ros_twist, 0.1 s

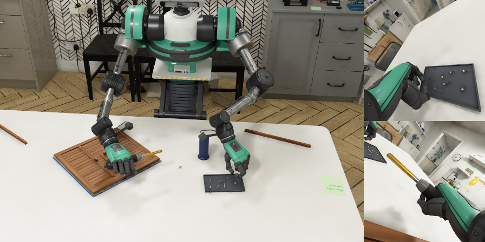R 721 -130 54, 34 24 -91, 68 60 42, 0, tips 36 65 102, 20 37 70, 6 35 70, -9 30 67, -21 28 66. L 632 255 20, 4 4 -100, -73 -68 -5, 2, tips 18 -34 107, 18 -60 108, 6 -43 74, -10 -40 66, -21 -39 60. Base. Camera 1854 163 1027, -84 -8 -53, -9 100 0

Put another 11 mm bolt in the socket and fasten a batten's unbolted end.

right_twist: {linear: {x: 0.000, y: 0.000, z: 0.000}, angular: {x: 0.00, y: 0.00, z: 0.00}}
right_gripper: {position: 0.000}
right_thumb: {thumb_x: 0.000, thumb_y: 0.000, thumb_z: 0.000}
right_index: {index_x: 0.000, index_y: 0.000, index_z: 0.000}
right_middle: {middle_x: 0.000, middle_y: 0.000, middle_z: 0.000}
right_ring: {ring_x: 0.000, ring_y: 0.000, ring_z: 0.000}
right_little: {little_x: 0.000, little_y: 0.000, little_z: 0.000}
left_twist: {linear: {x: 0.001, y: 0.000, z: 0.040}, angular: {x: 0.00, y: 0.00, z: 0.00}}
left_gripper: {position: 0.003}
left_thumb: {thumb_x: 0.000, thumb_y: 0.000, thumb_z: 0.000}
left_index: {index_x: 0.000, index_y: 0.000, index_z: 0.000}
left_middle: {middle_x: 0.000, middle_y: 0.000, middle_z: 0.000}
left_ring: {ring_x: 0.000, ring_y: 0.000, ring_z: 0.000}
left_little: {little_x: 0.000, little_y: 0.000, little_z: 0.000}
cmd_vel: {linear: {x: 0.000, y: 0.000}, angular: {z: 0.00}}
